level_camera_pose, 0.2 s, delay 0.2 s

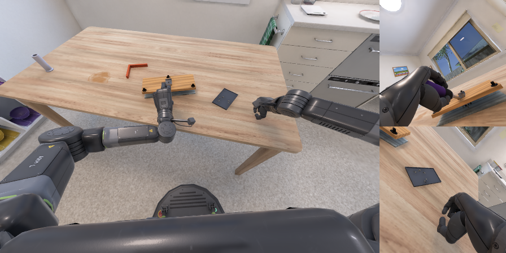R 324 500 384, -1 100 0, 7 0 100, 1, tips 17 36 106, 18 59 108, 7 44 74, -10 40 66, -21 39 60. L -101 428 462, -8 49 87, 13 87 -48, 20, tips 16 -26 124, 23 -58 124, 6 -64 125, -11 -42 56, -22 -42 51. Base. Head -3 53. Camera 557, 0 85 53, 100 0 0
R581625346499600500507500600001t500500500i500500500m500500500r500500500l500500500 L475607365492549587513587452020t500500500i500500500m500500500r500500500l500500500 B500500500 E500500

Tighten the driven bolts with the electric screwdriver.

L475607368493548587513587453006t501476492i499506498m500510496l501501501
